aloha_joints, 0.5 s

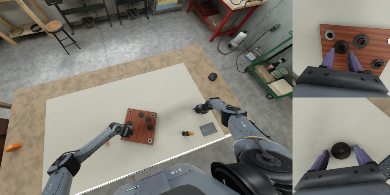R joints 26 45 -82 24 -33 15 -56, 278 -613 17, 0 0 -100, -77 -64 0, 80. L joints 29 29 -81 85 -53 -48 2, 286 118 87, 1 1 -100, 84 -55 1, 44. Torso joints 675. Base. Camera 213 -17 1022, 35 -11 -93, -30 -95 0
[0.498, 0.500, -1.418, 1.491, -0.917, -0.844, 0.027, 0.47, 0.458, 0.780, -1.439, 0.415, -0.568, 0.265, -0.970, 0.85, 0.675, 0.000, 0.000, 0.000]

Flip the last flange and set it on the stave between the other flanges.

[0.498, 0.500, -1.418, 1.491, -0.917, -0.845, 0.028, 0.47, 0.458, 0.780, -1.439, 0.416, -0.568, 0.264, -0.970, 0.76, 0.675, 0.000, 0.000, 0.000]
